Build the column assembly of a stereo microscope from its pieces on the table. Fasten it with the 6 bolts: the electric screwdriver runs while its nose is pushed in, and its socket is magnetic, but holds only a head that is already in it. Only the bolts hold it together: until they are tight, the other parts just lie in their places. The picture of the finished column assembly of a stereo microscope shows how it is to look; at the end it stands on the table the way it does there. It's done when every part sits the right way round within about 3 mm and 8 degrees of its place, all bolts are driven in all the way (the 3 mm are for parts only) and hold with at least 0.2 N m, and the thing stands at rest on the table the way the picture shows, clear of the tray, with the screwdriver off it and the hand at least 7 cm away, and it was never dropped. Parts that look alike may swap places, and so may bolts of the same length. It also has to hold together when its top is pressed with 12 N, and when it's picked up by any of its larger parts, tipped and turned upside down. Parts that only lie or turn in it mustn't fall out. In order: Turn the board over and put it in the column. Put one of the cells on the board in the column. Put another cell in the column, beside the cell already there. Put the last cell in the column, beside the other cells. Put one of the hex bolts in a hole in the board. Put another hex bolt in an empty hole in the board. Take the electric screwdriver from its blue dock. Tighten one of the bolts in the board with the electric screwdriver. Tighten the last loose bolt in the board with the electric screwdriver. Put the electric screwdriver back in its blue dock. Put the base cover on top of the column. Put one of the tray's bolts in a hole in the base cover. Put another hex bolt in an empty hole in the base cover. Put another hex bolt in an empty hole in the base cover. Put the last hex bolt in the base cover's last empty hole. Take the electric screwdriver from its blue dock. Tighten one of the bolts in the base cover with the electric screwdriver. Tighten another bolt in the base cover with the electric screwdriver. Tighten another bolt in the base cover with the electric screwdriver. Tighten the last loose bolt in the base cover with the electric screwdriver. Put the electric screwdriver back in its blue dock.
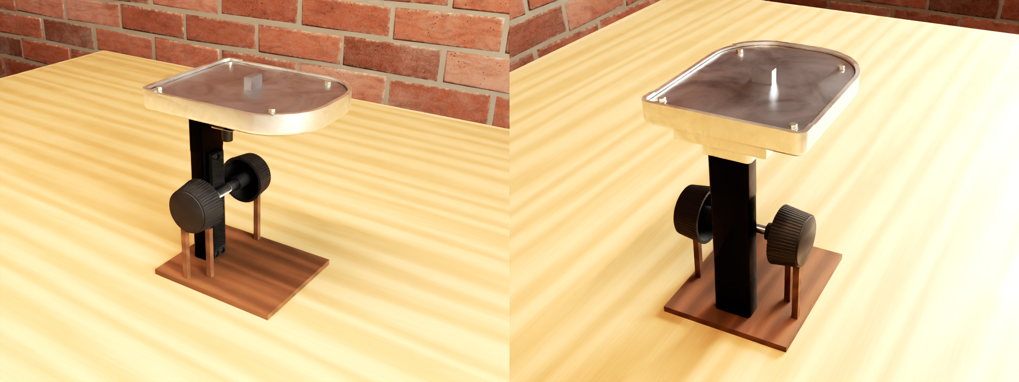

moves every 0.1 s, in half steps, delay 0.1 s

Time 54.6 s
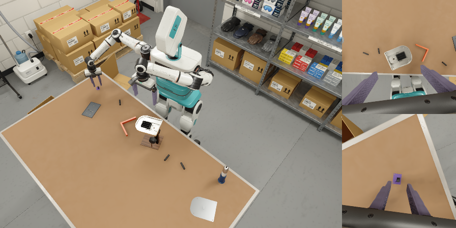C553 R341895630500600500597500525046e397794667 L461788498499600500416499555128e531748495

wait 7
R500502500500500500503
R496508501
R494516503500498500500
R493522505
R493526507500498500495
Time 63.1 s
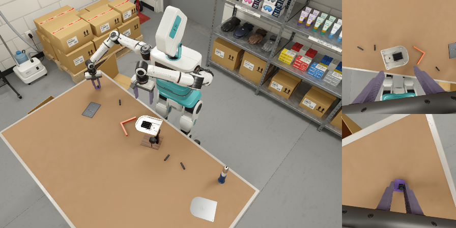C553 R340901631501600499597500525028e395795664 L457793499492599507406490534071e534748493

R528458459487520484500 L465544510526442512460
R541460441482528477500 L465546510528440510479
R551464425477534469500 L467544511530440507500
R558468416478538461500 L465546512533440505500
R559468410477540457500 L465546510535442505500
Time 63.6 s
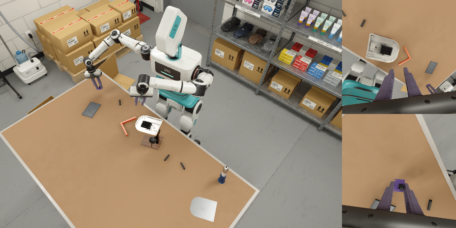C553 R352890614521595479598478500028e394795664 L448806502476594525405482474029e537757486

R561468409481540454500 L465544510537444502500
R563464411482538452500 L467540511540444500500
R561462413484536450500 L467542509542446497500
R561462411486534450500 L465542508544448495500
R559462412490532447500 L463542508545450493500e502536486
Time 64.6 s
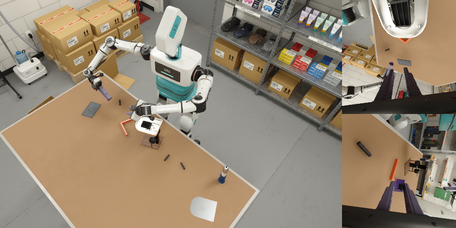C553 R382870567565542437528409468028e387799651 L430828506449566554466543416029e539776478

R556458416499514439500 L467540509544470487500
R556458418498508438500e484528448 L470536513537476488500
R552454419498504438500 L471528519525484492500
R550452419498502438500 L473526522515490496500
R553456423498500438500 L474520524
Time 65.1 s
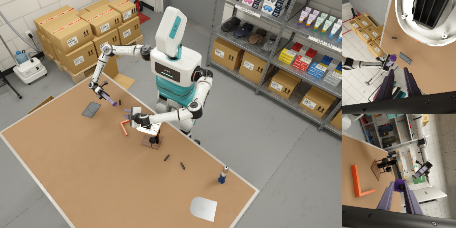C553 R398857542572496431464412469028e381808634 L420838511442552562492573432029e533791477

R553460423498496438500 L479516522
R549458423499490439500 L486512516
R545462426499488441500e511548419 L493508509
R538464435498488450500
R532470448498488460500 L498500500
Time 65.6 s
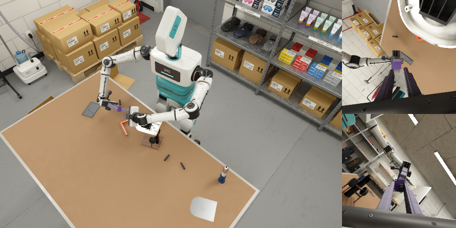C553 R410847524565459437428440465028e382818617 L417841515441552562492573432029e530792478

R523480464498490472500
R515488477499494482500
R507494491
R502498498500500498500
hold
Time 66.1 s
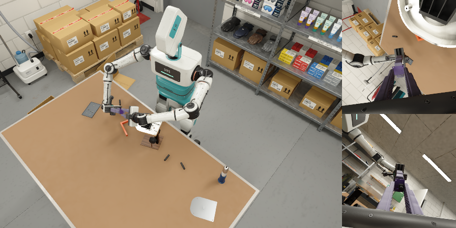C553 R414843516560446441420454461028e386825607 L417841515441552562492573432029e530792478

R500500500
hold
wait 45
L498502502
L497504505
L493504507
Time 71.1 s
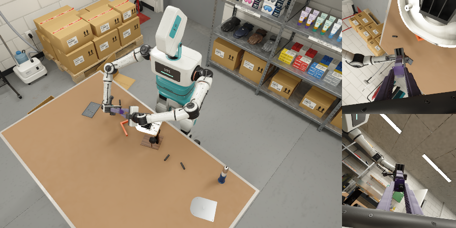C553 R414843516560446441420454461028e386825607 L417841515441552562492573432029e530792478

L493504507502500500500
L493504507
L493502507502498498500
L493502507
L495502507
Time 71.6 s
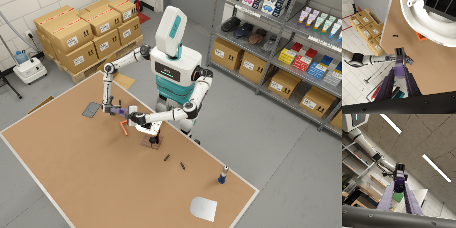C553 R414843516560446441420454461028e386825607 L414842517441551562493574433029e528793479

hold
L498502502
L498502502
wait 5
L498502502500502500518
hold
hold
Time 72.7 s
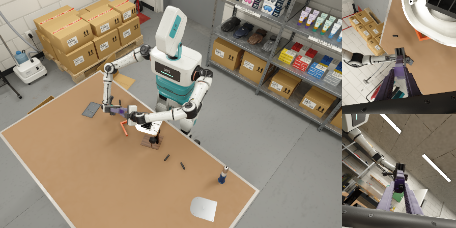C553 R414843517560446441420454461028e386825607 L414842517441552562493574433029e527793479

hold
hold
L500504498
hold
hold
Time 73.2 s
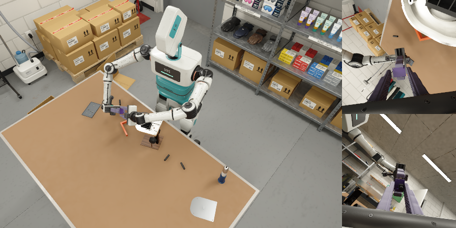C553 R414843516560446441420454461028e386825607 L414843518442552563493574433047e527793480

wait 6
L500500500500500500460
L500500500500500500460
L500500500500500500460
hold
L500500500500498500490
L500500500502498500490
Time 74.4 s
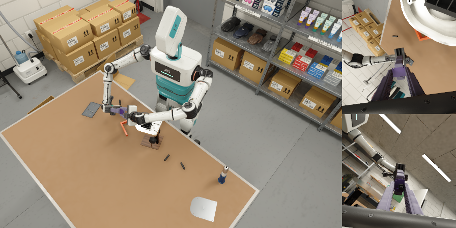C553 R414843517560445442420455460028e386825607 L414843518441552562492573432037e527793479

R500500500498502502500 L500500500502500500490
hold
hold
R500500500498502502500 L500500500502498498500
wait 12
R500500500500500500514
hold
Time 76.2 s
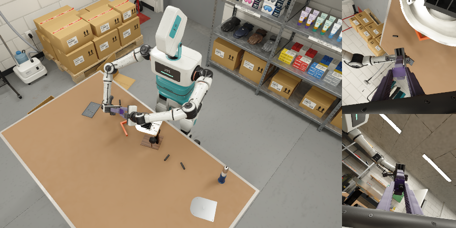C553 R414843517560446441420455460028e386825607 L414843518442551563492573433037e527793479

hold
R500500500498502502500
hold
hold
R498502500 L502498500
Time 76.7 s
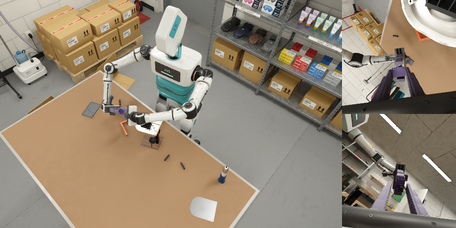C553 R414843516560446441420454461042e385825607 L414843518441551563493574433037e527793479

R497504505 L506496497
R493508509 L509494491
R486516514 L514490486500498498500
R480520517 L522486482503496491500
R479520520 L527486479505490483500
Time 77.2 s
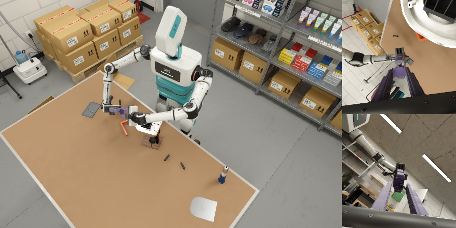C553 R412845519560446441420454461042e386827608 L416841515441552562495574433037e530791478

R481518519 L531486481510484472500e516448499
R486514514 L534488484512476460500
R491508509 L537490488515468451500
L539492492514462449500
L541492489514458449500
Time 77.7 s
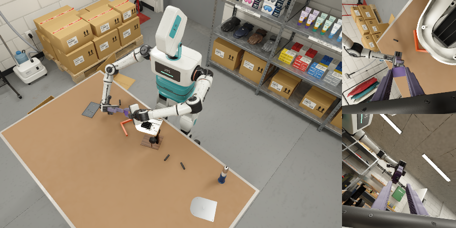C553 R408849523560446441420454461042e387828608 L425838511447563557529577443037e533777479

L541492489512456449500
L541494489512454449500
L541496487511452452500
L542498485509452454500e497444535
L543502487505450457500e502460526
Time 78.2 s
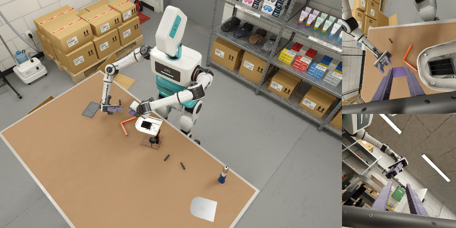C553 R408849523560446441420454461042e387828608 L437836508460580544583553480037e535755488

L541508487503446457500e505474517
L540512486504444459500e504480512
L540514486502444461500e502484510
L540512486498442464500e502484512
L543512487497440466500e504486512
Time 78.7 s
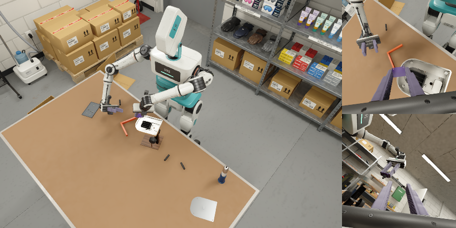C553 R408849523560446441420454461042e387828608 L447838504473591531595521523037e536750491

L543512487495440468500e502486510
L543512487493440471500e498484514
L542512485491438471500e493480519
L542512485490438473500
L539512488488442478500
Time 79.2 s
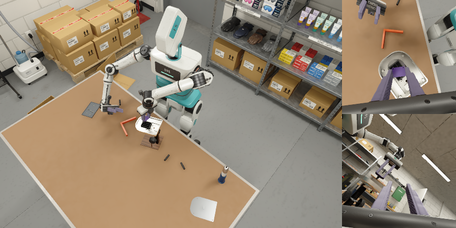C553 R408849523560446441420454461042e387828608 L459841500489599512565498576037e535743497

L533514491489450483500
L525516492492460487500
L517516495493474491500
L508514499495488497500
L502512500500496498500
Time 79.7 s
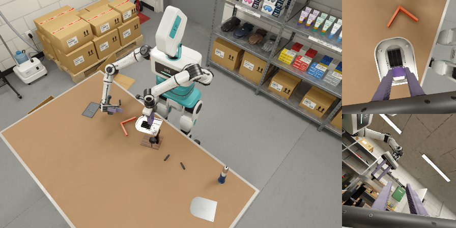C553 R408849523560446441420454461042e387828608 L466845498499600502534499594037e531739504

L500506500500498500500
hold
hold
hold
hold
